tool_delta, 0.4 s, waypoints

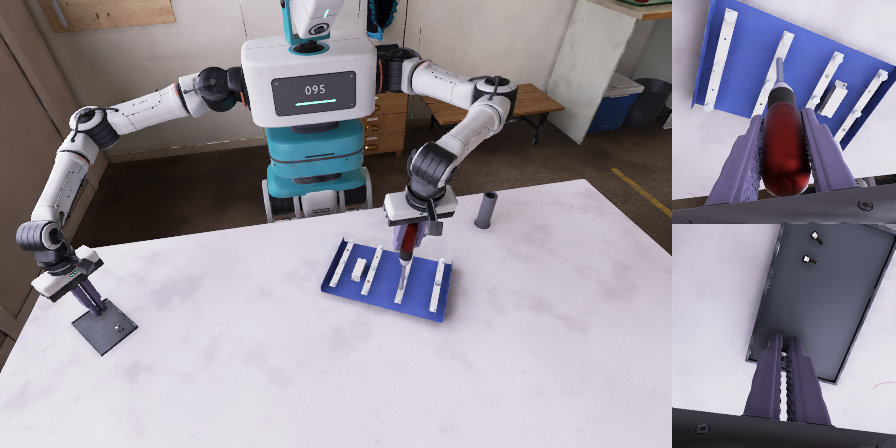R -635 786 560, 0 100 0, -48 0 -88, 6. L 135 603 590, -5 96 26, -98 0 -19, 34. Base. Camera 801, -2 68 74, 100 4 0

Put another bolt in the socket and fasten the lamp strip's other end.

R508499490500500500494 L500500501500500500490
